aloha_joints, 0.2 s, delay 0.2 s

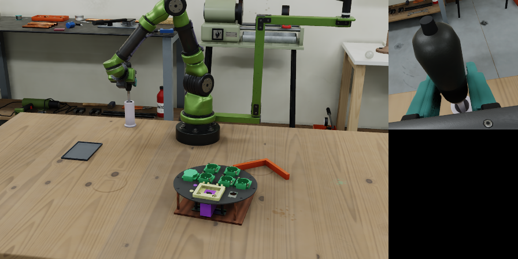R joints 35 15 -41 130 -75 82 -67, -95 -291 939, -86 0 -51, -1 100 0, 36. Camera 1726 242 1466, -92 -14 -36, -15 99 1
[0.609, 0.260, -0.710, 2.264, -1.304, 1.425, -1.167, 0.38]

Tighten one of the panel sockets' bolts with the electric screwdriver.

[0.494, 0.096, -0.730, 2.167, -1.440, 1.740, -1.400, 0.00]
